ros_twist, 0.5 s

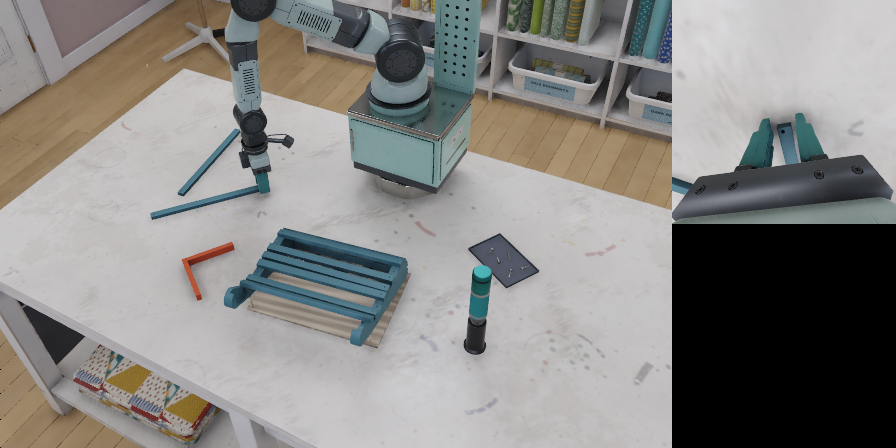R 225 -334 17, 0 0 -100, 66 75 0, 32. Camera 1338 677 1272, -59 -41 -69, -51 85 -7

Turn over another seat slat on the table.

twist: {linear: {x: 0.000, y: 0.000, z: -0.002}, angular: {x: 0.00, y: 0.00, z: 0.00}}
gripper: {position: 0.016}
